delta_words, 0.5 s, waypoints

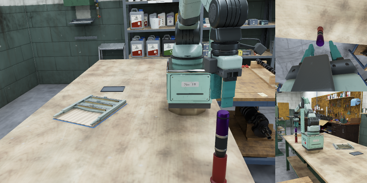R 215 253 632, 0 100 0, -16 0 99, 54. Camera 1284, -2 33 94, 100 5 0

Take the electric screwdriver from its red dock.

R right 7 down 7 near 5 ccw 9
